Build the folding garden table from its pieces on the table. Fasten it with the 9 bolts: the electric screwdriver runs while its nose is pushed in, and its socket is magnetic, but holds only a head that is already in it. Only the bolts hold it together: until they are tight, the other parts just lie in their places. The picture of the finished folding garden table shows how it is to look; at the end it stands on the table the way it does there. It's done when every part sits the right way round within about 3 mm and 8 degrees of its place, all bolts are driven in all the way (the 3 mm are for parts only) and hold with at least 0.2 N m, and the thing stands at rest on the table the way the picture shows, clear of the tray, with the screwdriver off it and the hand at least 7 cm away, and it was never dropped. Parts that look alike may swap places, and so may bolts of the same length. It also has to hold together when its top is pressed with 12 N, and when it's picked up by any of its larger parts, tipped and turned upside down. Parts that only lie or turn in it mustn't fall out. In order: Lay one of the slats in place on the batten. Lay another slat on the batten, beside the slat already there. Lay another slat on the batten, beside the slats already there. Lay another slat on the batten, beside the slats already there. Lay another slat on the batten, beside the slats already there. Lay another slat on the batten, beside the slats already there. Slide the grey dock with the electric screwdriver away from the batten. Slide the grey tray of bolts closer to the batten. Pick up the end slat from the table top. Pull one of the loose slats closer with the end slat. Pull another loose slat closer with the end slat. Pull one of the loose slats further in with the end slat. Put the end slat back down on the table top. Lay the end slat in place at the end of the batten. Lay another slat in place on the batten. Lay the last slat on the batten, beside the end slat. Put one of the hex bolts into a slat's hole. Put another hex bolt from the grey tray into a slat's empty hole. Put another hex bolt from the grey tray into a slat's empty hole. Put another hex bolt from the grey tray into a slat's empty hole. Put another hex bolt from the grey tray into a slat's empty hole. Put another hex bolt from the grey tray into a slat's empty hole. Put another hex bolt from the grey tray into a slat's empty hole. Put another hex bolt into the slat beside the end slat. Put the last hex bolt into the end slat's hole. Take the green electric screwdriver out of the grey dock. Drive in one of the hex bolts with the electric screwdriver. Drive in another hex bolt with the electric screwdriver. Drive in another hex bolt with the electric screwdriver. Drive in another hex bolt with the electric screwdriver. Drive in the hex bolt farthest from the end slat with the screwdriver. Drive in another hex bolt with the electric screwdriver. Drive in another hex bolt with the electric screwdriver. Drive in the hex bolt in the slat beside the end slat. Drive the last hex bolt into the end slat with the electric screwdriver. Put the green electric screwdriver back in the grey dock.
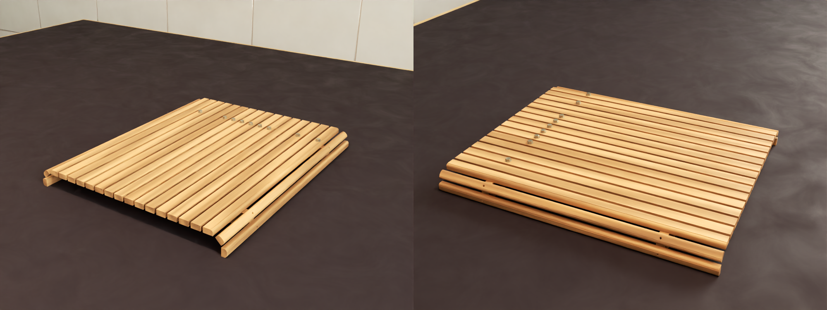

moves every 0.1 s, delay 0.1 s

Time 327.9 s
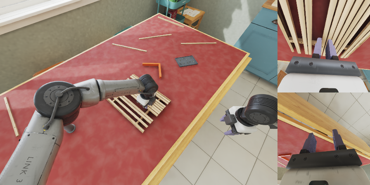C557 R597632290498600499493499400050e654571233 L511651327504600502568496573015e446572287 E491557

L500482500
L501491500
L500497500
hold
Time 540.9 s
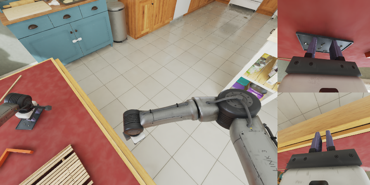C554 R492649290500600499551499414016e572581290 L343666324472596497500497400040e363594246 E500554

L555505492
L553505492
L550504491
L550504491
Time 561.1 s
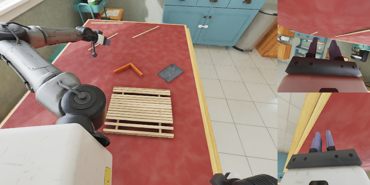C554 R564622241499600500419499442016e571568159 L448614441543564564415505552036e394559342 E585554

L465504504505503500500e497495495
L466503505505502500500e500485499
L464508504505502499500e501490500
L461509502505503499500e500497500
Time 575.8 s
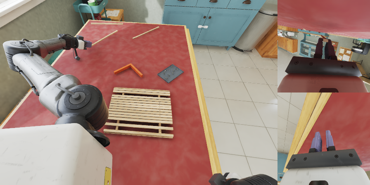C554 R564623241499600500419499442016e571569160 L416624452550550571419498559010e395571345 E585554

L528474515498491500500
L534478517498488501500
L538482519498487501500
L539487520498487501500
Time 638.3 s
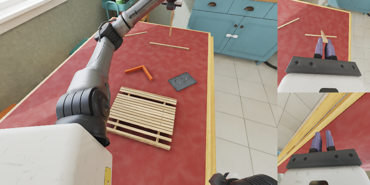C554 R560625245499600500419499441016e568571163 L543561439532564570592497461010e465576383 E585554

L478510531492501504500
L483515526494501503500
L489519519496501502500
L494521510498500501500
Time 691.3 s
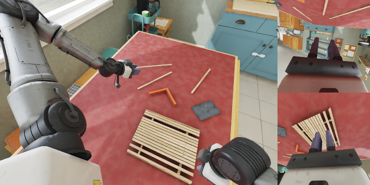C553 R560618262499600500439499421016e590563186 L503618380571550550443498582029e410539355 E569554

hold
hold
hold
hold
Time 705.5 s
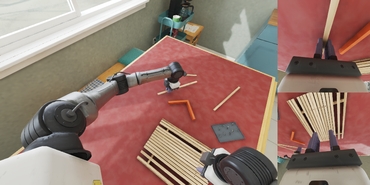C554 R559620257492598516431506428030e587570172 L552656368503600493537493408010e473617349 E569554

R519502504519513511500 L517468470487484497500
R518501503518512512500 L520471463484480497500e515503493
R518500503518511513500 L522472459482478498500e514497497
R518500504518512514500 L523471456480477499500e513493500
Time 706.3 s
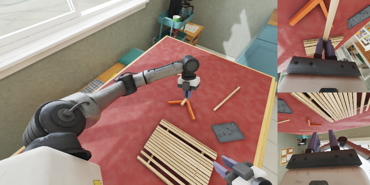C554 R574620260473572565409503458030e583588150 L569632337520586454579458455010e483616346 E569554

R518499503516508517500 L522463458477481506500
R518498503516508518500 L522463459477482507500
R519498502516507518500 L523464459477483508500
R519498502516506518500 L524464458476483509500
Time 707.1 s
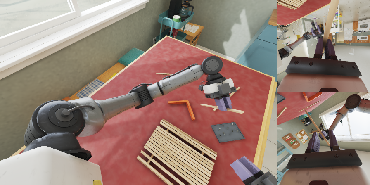C554 R590619261463517591410469469030e572614145 L589602302534548419594477525010e503620330 E569554

R512499500510502513500 L524480454472490515500
R508499500507501509500 L526481451470491517500
R504499500504500504500 L525481453470493517500
R502500500 L523482458473495515500
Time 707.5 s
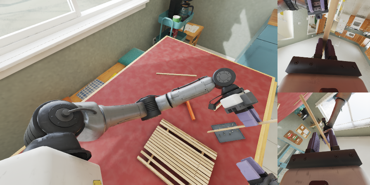C554 R597621266462499592416458465030e573624153 L601595287540521411589513543010e513626320 E569554

L518485468479497512500
L511490479486498508500
L506494489492499504500
L502498497497500502500
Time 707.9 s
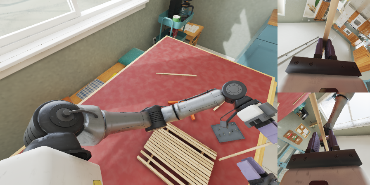C554 R595619261463498593416458466030e568622149 L606588270540502408585538537010e517626304 E569554

L500499500
hold
L500500500
hold
hold
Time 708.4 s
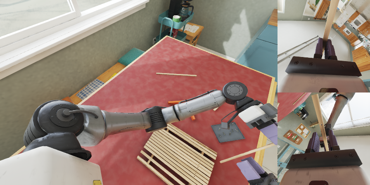C554 R595619261463498593416458466030e568622149 L606588270539501408584539537010e517626303 E569554

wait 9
E495500
E478500
E449500
E415500
E384500
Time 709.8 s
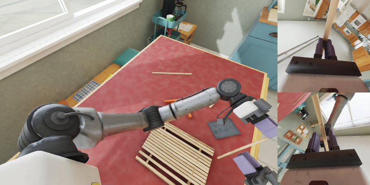C554 R593619265459498591417458462030e571622152 L604588274544501410583539540010e514626303 E564554

E362500
R500500500500500501500 E350500
E351500
E364500
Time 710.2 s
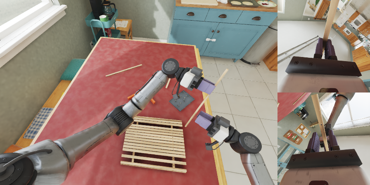C553 R566622307422498563444458429030e597626197 L571591320580501440555539574010e478629305 E534554

E387500
E420500
hold
hold
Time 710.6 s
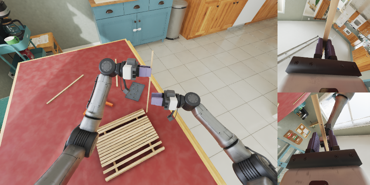C554 R515620335401498510491458410030e601624259 L512589349600501492506539592010e442627285 E504554

hold
hold
hold
hold
hold
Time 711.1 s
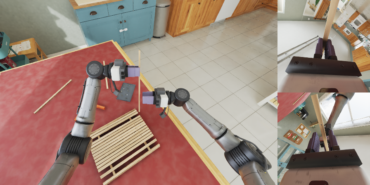C554 R503621332400498500501458409030e597625266 L499590346600501503496539592010e436628275 E500554

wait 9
R500500500500500500492
R498500500
R496499501
R493499501
R492500501
R492500500
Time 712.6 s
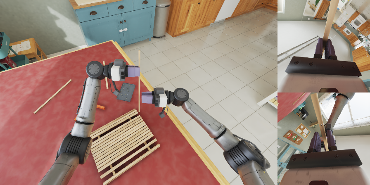C554 R501621333400498499501458409022e596625267 L499590346600501503496539592010e436628275 E500554

R494500500
R496500500
hold
hold
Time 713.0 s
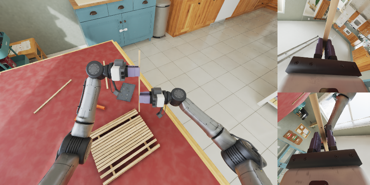C554 R499621333400498499501458409022e594625268 L499590346600501503496539592010e436628275 E500554

R501500500500500500478
hold
hold
hold
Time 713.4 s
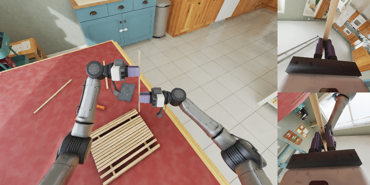C554 R499621333400498499501458409012e594625268 L499590346600501503496539592010e436628275 E500554

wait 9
L500500500500500500514
L500500500500500500509
hold
hold
hold
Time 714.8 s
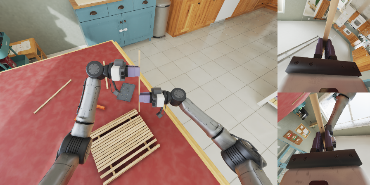C554 R499621333400498499501458409011e594625268 L499590346600501503496539592012e436628275 E500554

hold
L498500500500500500530
L495499501500500501500
L491494503500502505500
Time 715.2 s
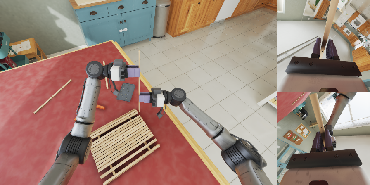C554 R499621333400498499501458409011e594625268 L498590346600501503496539592019e436628275 E500554

L489486506501505511500
L490478509501508517500
L492473512500509522500
L494473511500509521500
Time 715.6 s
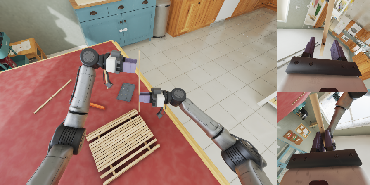C554 R499621333400498500501458409011e594625268 L494582349597524493497538592049e431612285 E500554

R500500500 L495480508500506516500
L497489505500504509500
hold
L500500500500500501500
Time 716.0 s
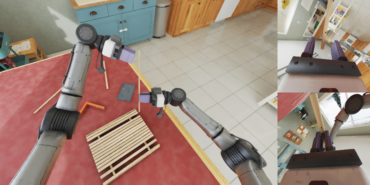C554 R499621333400498499501458409011e594625268 L492576352592538487497538593049e430600290 E500554

hold
L500500500
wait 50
R505501497502500497500 L497500500
R512503493505500493500e519489499 L493500500
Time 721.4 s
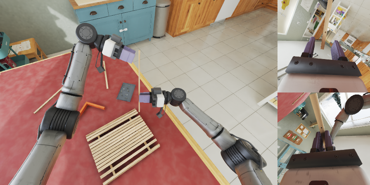C554 R499621333400498499501458409011e594625268 L493576352591538488497538593049e430600291 E500554

R524505487509499486500 L490500500
R535507480512498479500 L490500500
R543510472515496474500 L490499500
R544514465516494471500 L491500500
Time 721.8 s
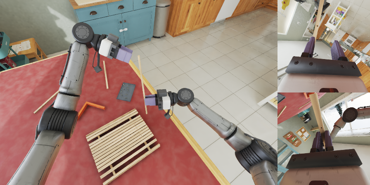C554 R508622327401517500495470405011e607617266 L489576352591539488497538593049e428599290 E500554

R539519459516492469500 L494500500
R530522455516490468500e532464487
R515526450516486466500
R501528448515484465500
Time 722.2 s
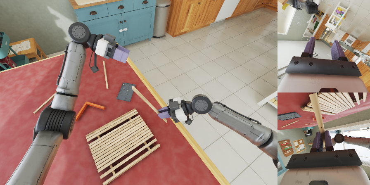C554 R523629311418557499498495400011e624602259 L486576352591538488497538593049e427600290 E500554

R486528451513483465500 L499500500
R475527457510482466500
R469528465508482469500
R467529471506483471500
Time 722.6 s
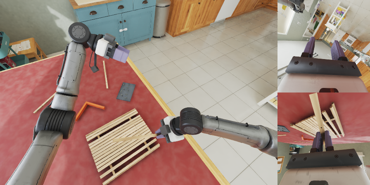C554 R519640291455589498523509403011e618597267 L486576352591538488497538593049e427599290 E500554

R470530477504486475500
R473528483503488479500
R481522488501491485500
R488514492500494491500
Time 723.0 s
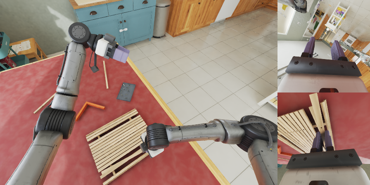C554 R505654280494600499548502412011e588602284 L486576352591539487497538593049e427599290 E500554

R495507496500497496500
hold
hold
R500500500
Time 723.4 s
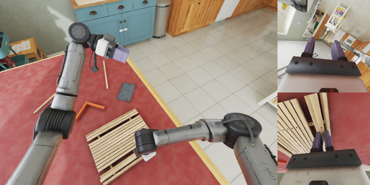C554 R503657278500600499551499414011e585603285 L486576352591539488497538593049e427600290 E500554

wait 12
R500501500
R500502500
R500504500
R500505500
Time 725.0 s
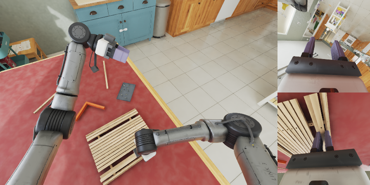C554 R503657278499600499551499414011e585604285 L486576352591539488497538593049e427600290 E500554

R500506500
R500506500
R500505500
R500503500
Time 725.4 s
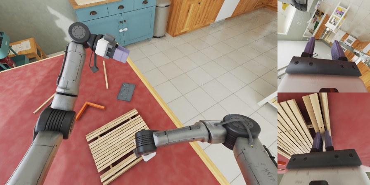C554 R503660278499600499551500414011e585605284 L486576352591539488497538593049e427600290 E500554

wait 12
R500500500500500500514
R500500500500500500505
hold
hold
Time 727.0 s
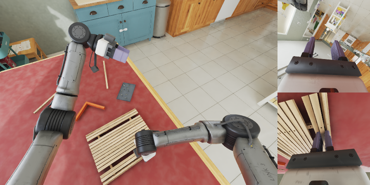C554 R503661278499600499551500414011e585605284 L486576352591538488497538593049e427600290 E500554

hold
hold
hold
hold
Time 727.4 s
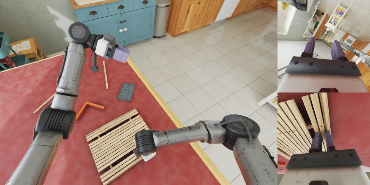C554 R503660278499600499551500414016e585605284 L486576352591538488497538593049e427600290 E500554

R500498500
R500493500
R500486500e500489504
R500478500
R500475501
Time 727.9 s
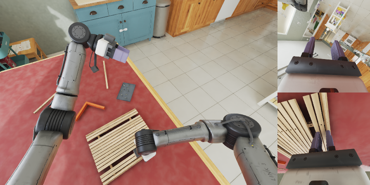C554 R503658278499600499551499414016e585603285 L486576352591538488497538593049e427599290 E500554

R500479500
R500485500
R500492500
hold
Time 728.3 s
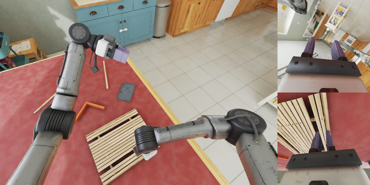C554 R503649278499600499551500414016e585599287 L486576352591538488497538593049e427600290 E500554

hold
hold
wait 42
B500499504
B501498511
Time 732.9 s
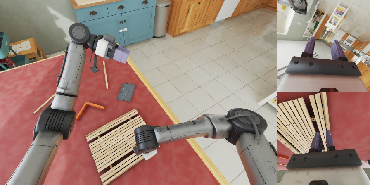C554 R503649279499600499551500414016e585598287 L486576352591538488497538593049e427600290 E500554

B502497519
B503495526
B503493533
B504492540
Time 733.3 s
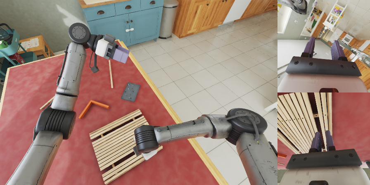C554 R504648282499600499552500415016e586597290 L486575355592539489496538593049e428599293 E500554

B505491547
B505489554
B505487559
B505485564
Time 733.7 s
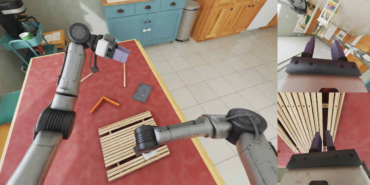C554 R502650280499600499552500415016e585600287 L484578353592539489495538593049e427602292 E500554

B504483569
B504482574
B504480578
B503479581
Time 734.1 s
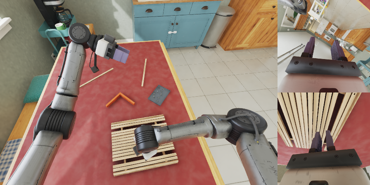C554 R504651278499600499553499415016e588601285 L486579351592538490495538592049e429603289 E500554

B502478583
B500477585
B498476586
B497476587
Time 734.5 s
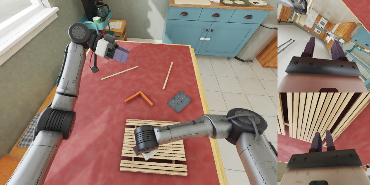C554 R504649278499600499555499416016e587599287 L484576351592538492493537592049e429600289 E500554

B496476587
B495477586
B493478585
B492480583
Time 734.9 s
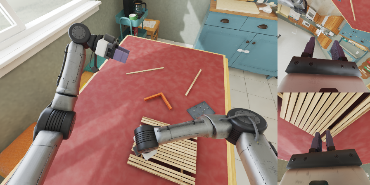C554 R504651277499600499552499415016e587600283 L486578350592538489496538593049e429602290 E500554

B491481580
B491482576
B491484572
B490486569
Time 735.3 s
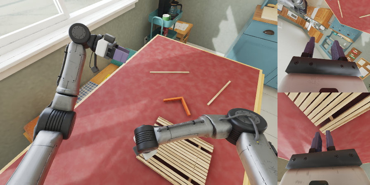C554 R505653273499600499553499415016e588603281 L487580346592538490495538593049e430604286 E500554

B490488564
B491490558
B492491551
B493493545
